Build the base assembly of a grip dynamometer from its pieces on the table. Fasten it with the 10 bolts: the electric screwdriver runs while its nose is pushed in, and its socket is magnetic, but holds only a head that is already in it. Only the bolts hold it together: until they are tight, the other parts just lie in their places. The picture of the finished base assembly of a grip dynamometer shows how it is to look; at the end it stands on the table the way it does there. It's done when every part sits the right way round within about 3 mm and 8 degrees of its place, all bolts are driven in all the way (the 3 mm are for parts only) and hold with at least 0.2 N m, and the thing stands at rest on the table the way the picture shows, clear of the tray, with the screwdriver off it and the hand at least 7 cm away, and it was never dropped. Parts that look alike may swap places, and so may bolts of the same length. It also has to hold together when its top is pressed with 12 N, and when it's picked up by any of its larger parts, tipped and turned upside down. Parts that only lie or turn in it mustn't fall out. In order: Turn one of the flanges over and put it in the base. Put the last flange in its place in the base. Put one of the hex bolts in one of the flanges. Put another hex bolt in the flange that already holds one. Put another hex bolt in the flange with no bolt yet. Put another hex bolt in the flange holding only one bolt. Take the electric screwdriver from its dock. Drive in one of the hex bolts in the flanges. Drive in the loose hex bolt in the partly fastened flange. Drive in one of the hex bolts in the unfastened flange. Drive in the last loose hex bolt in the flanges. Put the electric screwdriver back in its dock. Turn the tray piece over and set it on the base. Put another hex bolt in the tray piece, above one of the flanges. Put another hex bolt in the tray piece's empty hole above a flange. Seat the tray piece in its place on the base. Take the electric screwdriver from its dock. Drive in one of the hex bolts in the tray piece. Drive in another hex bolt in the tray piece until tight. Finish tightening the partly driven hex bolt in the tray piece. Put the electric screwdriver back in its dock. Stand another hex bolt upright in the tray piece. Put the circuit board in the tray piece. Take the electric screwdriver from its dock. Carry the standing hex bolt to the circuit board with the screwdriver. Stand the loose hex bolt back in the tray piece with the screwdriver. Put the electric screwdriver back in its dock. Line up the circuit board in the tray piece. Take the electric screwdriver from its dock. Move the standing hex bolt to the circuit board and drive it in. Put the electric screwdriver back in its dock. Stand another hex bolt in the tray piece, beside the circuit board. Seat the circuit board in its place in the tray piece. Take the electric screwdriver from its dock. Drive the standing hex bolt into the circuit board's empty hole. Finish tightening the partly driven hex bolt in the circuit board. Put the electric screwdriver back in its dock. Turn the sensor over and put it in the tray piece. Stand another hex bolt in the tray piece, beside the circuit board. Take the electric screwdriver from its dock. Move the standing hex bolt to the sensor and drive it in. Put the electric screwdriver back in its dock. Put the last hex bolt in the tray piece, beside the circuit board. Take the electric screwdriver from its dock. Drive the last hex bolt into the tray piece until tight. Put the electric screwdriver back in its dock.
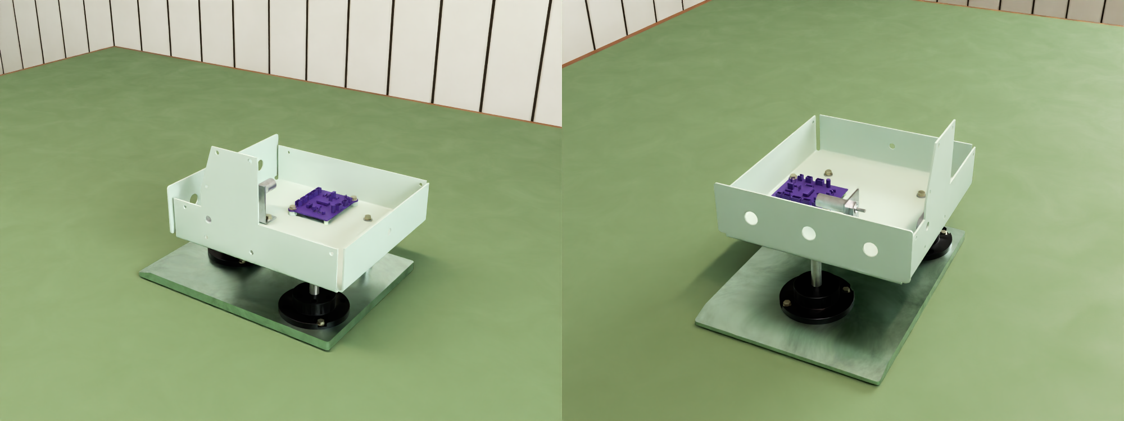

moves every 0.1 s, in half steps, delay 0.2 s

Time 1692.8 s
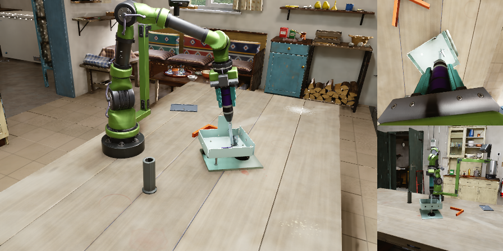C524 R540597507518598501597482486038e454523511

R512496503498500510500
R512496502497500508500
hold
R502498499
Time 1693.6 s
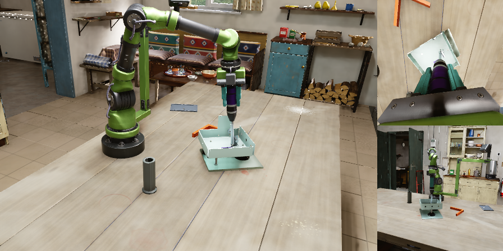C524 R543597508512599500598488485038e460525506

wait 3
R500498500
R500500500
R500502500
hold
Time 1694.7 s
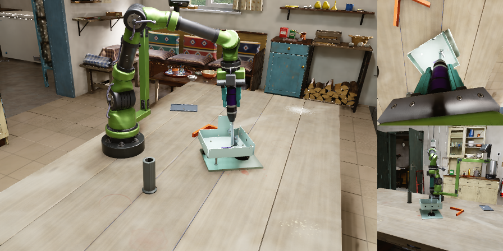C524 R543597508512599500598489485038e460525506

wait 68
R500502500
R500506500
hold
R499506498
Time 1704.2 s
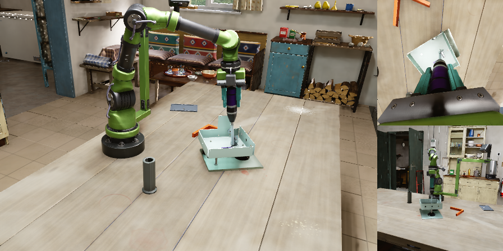C524 R543598508512599500598488485038e460525506

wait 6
R500502500
R500506500
R500510500
R500510500
R499510498
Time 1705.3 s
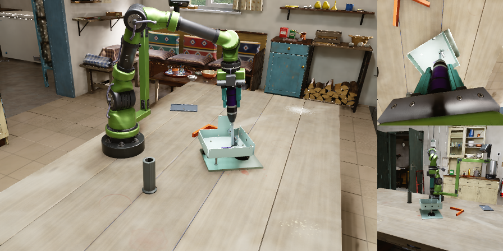C524 R543598508512599500598488485038e460525506

R499510498
hold
hold
hold
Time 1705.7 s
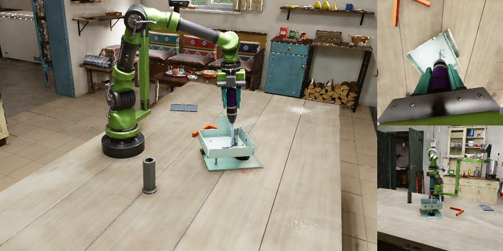C524 R543599508512599500598488485038e460525506

hold
R500508500
hold
hold
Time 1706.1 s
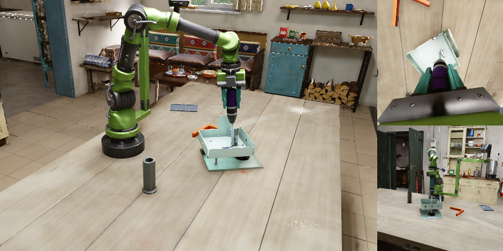C524 R543599508512599500598488485038e461525506

hold
R498508501
hold
hold
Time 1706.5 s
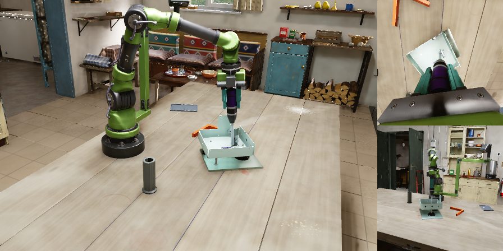C524 R543599508512599500598488485038e461525506

R499508498
hold
hold
R500508500
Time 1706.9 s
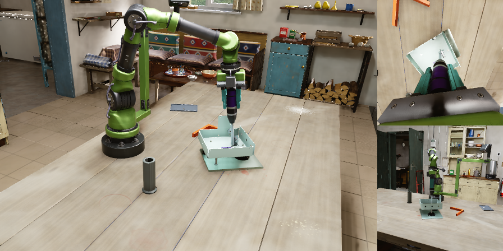C524 R543599508512599500598488485038e460525506

hold
hold
hold
hold
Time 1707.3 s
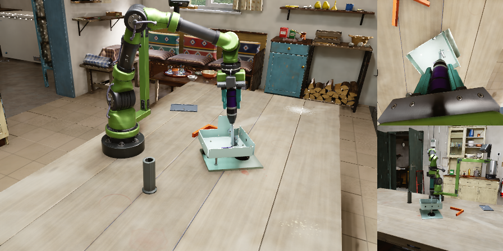C524 R543599508512599500598488485038e461525506

R500508500
hold
hold
hold
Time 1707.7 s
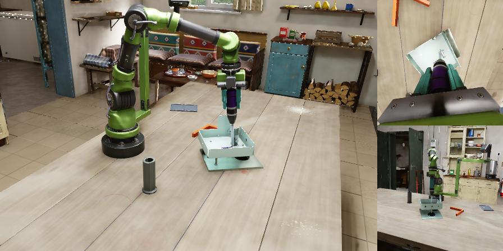C524 R543599508512599500598488485038e461525505

R498508501
hold
hold
R499508498
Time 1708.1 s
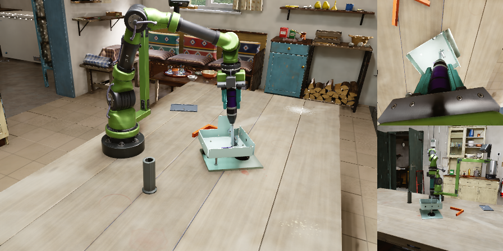C524 R543599508512599500598488486037e461525506

hold
hold
hold
hold
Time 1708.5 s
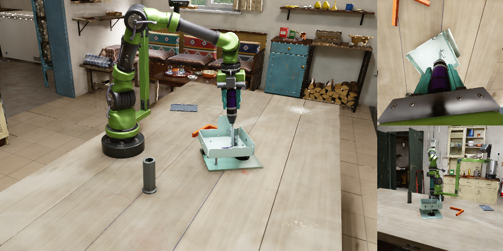C524 R543599508512599500598488485037e461525506

Re505490563
hold
R498508501
hold
hold
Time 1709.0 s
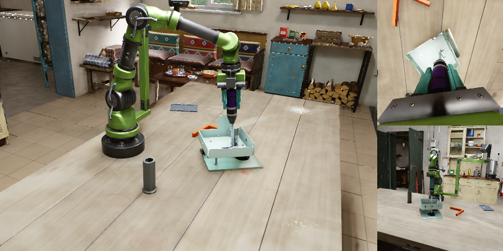C524 R543599508512599500598488485037e461524513

hold
hold
hold
hold
